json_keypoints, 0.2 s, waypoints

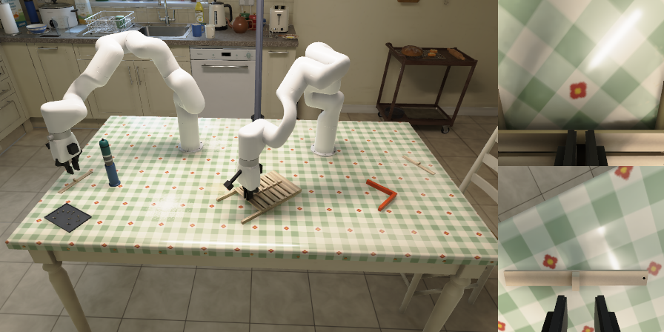R 363 -766 77, 0 0 -100, -92 40 0, 23. L 470 -25 49, 0 0 -100, -76 -64 0, 7. Camera 1507 12 891, -82 -3 -57, -4 100 1
{"right": {"points": [363.4, -766.3, 197.0, 383.1, -774.8, 77.0, 343.6, -757.5, 77.0]}, "left": {"points": [470.4, -25.0, 168.7, 459.7, -34.0, 48.7, 480.2, -16.7, 48.6]}}

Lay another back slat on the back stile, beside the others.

{"right": {"points": [363.6, -766.3, 197.0, 383.3, -774.7, 77.0, 343.8, -757.5, 77.1]}, "left": {"points": [471.4, -25.9, 168.1, 463.2, -32.8, 48.2, 478.8, -19.7, 48.1]}}
